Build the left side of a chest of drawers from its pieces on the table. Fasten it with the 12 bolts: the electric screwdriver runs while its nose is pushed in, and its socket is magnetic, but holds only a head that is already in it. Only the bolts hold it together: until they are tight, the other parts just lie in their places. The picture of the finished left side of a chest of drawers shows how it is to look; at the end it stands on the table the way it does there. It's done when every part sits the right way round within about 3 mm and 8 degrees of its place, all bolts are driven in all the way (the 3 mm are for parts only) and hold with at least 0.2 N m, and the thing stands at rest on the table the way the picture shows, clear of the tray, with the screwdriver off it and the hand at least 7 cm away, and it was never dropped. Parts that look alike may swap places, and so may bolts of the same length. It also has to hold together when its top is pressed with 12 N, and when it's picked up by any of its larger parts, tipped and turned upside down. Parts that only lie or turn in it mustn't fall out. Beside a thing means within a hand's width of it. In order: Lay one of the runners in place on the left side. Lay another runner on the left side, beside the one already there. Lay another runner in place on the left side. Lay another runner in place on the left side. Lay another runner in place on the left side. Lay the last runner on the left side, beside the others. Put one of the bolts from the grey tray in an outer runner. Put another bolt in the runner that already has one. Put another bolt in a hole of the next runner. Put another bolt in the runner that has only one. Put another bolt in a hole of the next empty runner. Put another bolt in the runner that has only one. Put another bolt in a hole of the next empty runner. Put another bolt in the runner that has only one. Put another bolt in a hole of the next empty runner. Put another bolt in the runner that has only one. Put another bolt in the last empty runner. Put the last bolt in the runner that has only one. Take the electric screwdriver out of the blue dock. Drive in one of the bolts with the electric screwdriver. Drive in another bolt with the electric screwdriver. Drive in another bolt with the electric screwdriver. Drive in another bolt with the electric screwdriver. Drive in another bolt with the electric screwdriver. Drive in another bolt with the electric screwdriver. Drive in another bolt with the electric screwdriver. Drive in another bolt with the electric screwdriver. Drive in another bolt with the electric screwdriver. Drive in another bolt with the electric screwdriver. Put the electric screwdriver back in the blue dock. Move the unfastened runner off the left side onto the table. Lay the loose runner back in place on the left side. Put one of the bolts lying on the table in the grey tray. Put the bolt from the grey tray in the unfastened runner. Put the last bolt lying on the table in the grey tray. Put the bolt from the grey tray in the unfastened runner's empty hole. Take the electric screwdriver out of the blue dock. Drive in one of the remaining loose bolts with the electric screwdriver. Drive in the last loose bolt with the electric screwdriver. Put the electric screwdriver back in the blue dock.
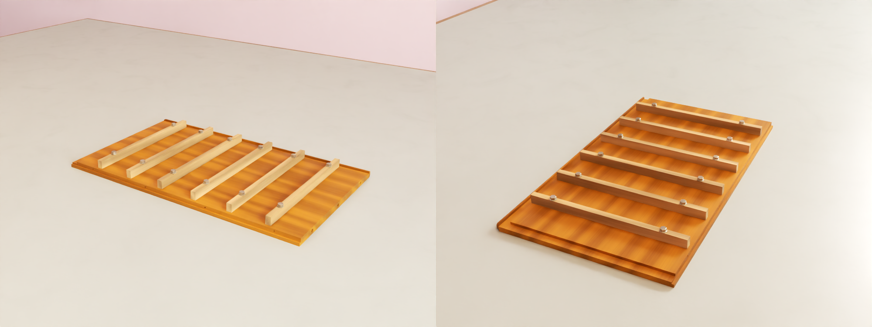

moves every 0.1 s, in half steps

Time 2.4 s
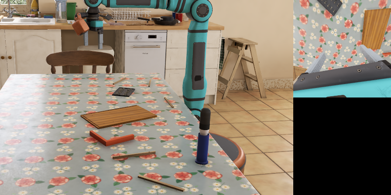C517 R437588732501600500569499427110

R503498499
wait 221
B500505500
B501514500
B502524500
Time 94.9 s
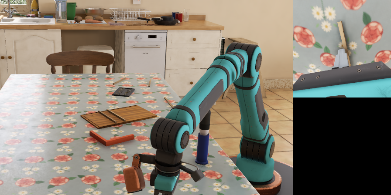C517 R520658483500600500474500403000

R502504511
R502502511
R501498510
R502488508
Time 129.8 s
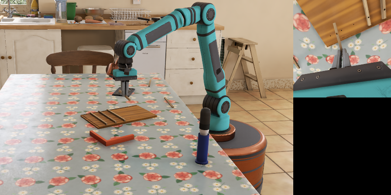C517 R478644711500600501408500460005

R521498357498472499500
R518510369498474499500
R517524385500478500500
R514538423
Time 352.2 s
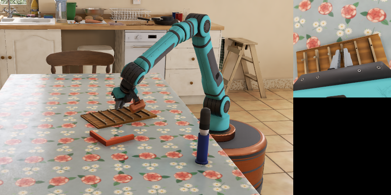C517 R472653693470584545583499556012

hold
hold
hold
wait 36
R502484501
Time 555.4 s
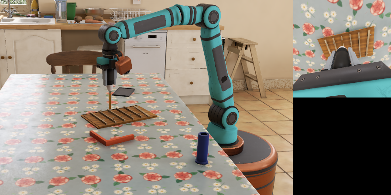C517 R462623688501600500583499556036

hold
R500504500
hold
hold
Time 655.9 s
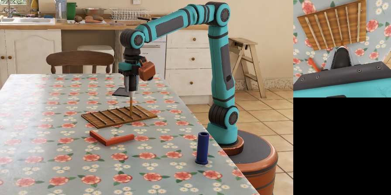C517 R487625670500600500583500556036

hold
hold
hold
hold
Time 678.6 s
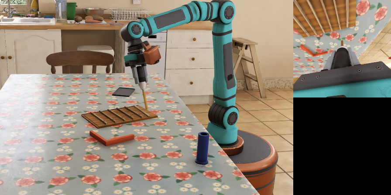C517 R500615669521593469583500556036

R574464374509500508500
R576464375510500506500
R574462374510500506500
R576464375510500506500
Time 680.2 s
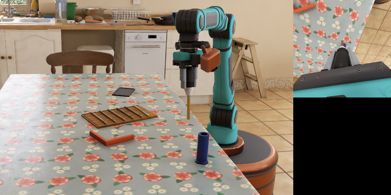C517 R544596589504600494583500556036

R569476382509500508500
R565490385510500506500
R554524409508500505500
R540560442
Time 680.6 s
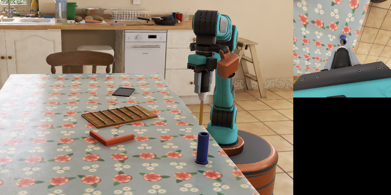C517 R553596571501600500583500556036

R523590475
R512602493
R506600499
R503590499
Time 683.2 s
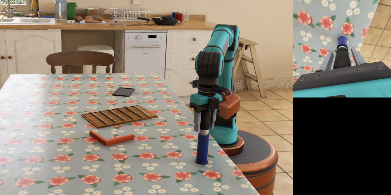C517 R556628569500600501583500556056

R500472504
R501448503
R501424503
R503406502
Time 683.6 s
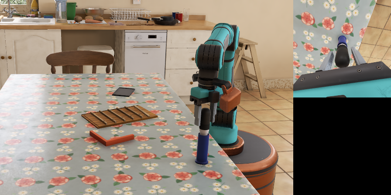C517 R556620569500600500583500556056

R504390505
R502386504
R501390503
R497406501
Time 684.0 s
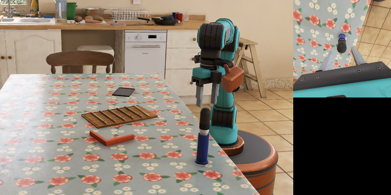C517 R556605569500600500583500556056

R498426499
R499448502
hold
hold
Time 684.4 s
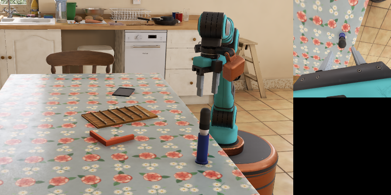C517 R556595569500600500583500556056

R501494503
hold
R501496503
hold
R500498504
R493502519
R483510537502500501503
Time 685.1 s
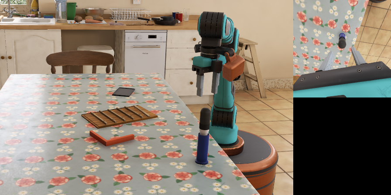C517 R555596569500600501583500557056

R470518564
R461526587502500501495
R453532606503502502500
R449536620
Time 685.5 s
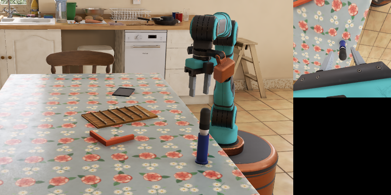C517 R550600583500600502583499556054

R446540625504502505500
R442544627
R442548627505500503500
R440552626505500503497
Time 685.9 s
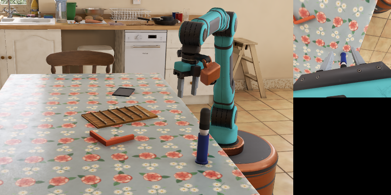C517 R541608602498600504583500556054

R443550625505500503500
R443548625
R443546625505502503500
R440546626
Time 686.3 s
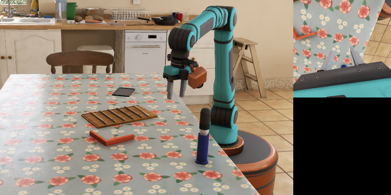C517 R532616622496600506583500555051

R440548626505502503500
R442550627505500503497
R445548626505500503500
R443548625505500503500
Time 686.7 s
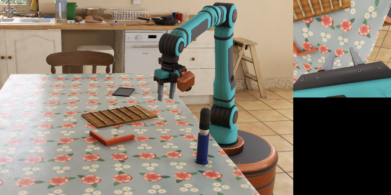C517 R524624641495600509583499555048

R441546624505502503500
R441546624504502505500
R444546623
R444548623504500505497
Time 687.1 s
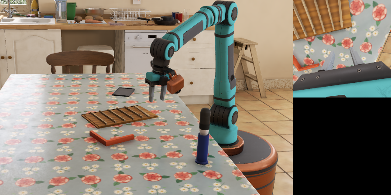C517 R515632661494599510584500554047

R443550622505500503507
R442550620505500503500
R447546616505502503500
R455542607505502503500
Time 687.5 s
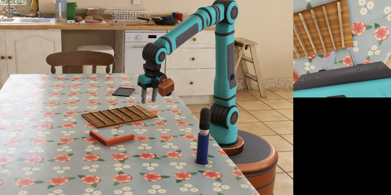C517 R506640680492599513584499554045

R463532590
R472524570503500502500
R479512544
R489506524
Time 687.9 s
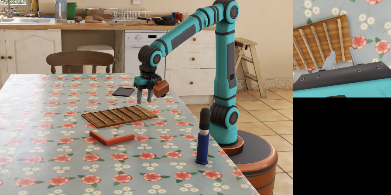C517 R502644690492599514584499554045

hold
hold
hold
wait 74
R502494501
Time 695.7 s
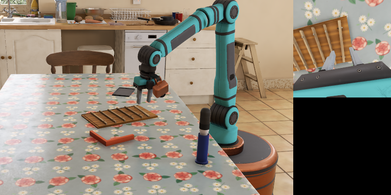C517 R502645691491599515584499554045

R502478501
R501466503498502499484
R496474509492508495500
R492500516483514489482
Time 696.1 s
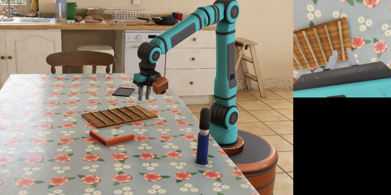C517 R501641691493599513585499552019

R488538523477516488500
R486564522477516488500
R491572518482512491500
R494564510490508494500
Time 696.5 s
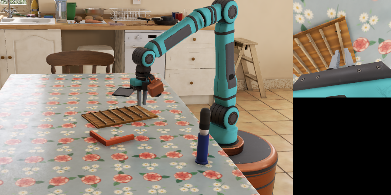C517 R499650694500600502589499545016

R498552506
R501540503498502499503
R502526504
R502512501499500502495
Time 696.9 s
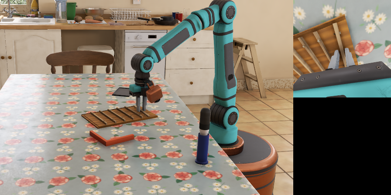C517 R499657695501600500590499544019

hold
R502498501
hold
hold
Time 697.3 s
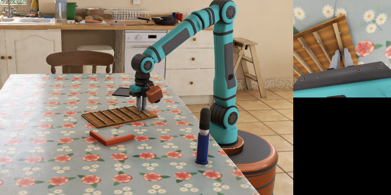C517 R499657695500600500590500544014

hold
hold
hold
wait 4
R502498501500500500493
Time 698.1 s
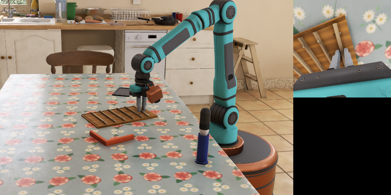C517 R499657695500600500590500544013

hold
hold
hold
R500498500500500500497
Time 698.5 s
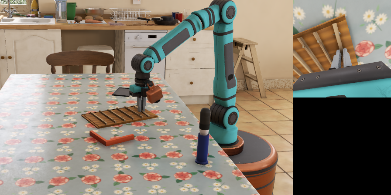C517 R499657695500600500590500544009

R500498500500500500505
hold
R502498501
hold
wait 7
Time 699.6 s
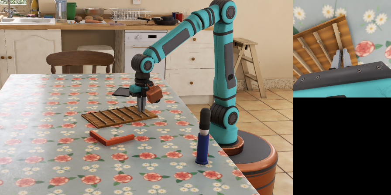C517 R499657695500600500590500544009

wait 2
R502490501
R503472499
R505452510500498500500
R512436534500492500500
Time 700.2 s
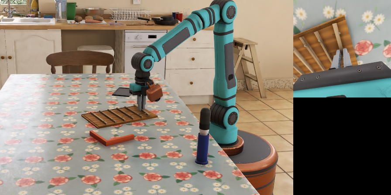C517 R499654695500600500590499544009

R519438567500486500500
R528458601500478500500
R531482625500472500500
R535502634500468500500
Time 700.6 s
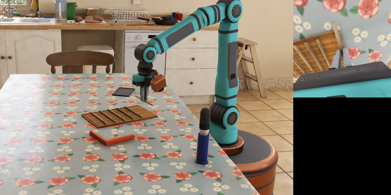C517 R503647708500600500585500553009

R535510637500468500500
R537510635503468499500
R536512628503470499500
R533522614503472499500
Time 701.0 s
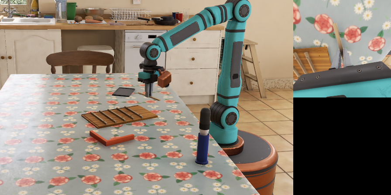C517 R509649729501600499574500567009

R526532593502478501500
R517542563502486501500
R509542534502492501500
R506542516
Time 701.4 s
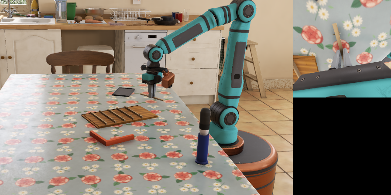C517 R512654741500600500567500574009

R503534507
R503522502
hold
hold
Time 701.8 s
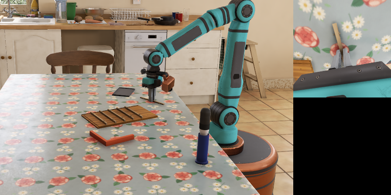C517 R512659741501600500567500575009

R502498501
hold
hold
R500498500
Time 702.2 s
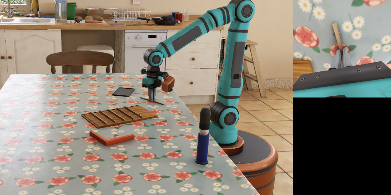C517 R512659741500600500567500575009

R496498495
R493498493
R492498490
R492498490
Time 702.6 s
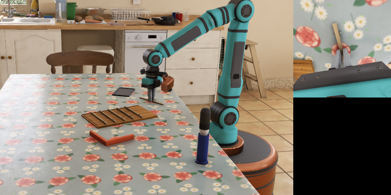C517 R512659741500600500567500575009

R493500488
R491498487
R491498487
R491498487
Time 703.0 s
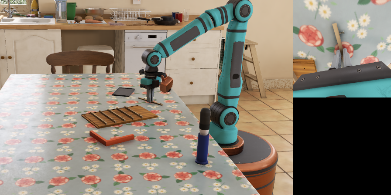C517 R510659738501600500567500575009

R490498489
R490498489
R490498489
R492498490
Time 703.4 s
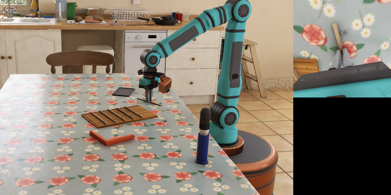C517 R508659737501600500567500575009

R492498490
R492498490
R491498487
R491498487
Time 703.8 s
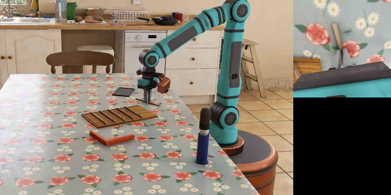C517 R507659735500600500567500575009

R491498487
R490498489
R490498489
R492500490
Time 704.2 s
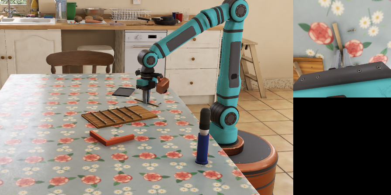C517 R505659733501600500567500575009

hold
hold
hold
R500498500
hold
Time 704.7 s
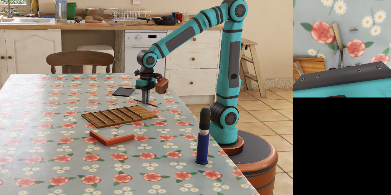C517 R504659732500600500567500575009

hold
R502498501500500500514
R502498501500500500506
hold
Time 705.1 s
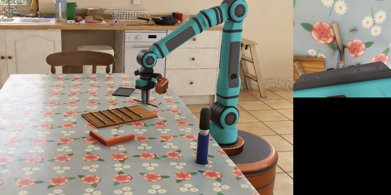C517 R504659732501600500567500575015

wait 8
R502496501
R503478499
R506456502502500501516
R517436506506500509500
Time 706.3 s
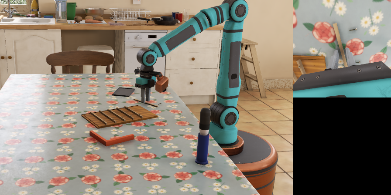C517 R504656732500600500567499575031

R532428516514500516521
R545440519518500521500
R546460520518500521500
R534482514514500516500
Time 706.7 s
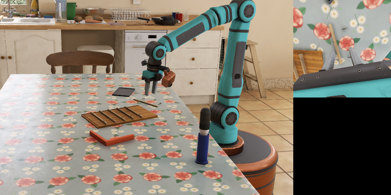C517 R510647735490599509567500575044

R519492507
hold
hold
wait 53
R502486501
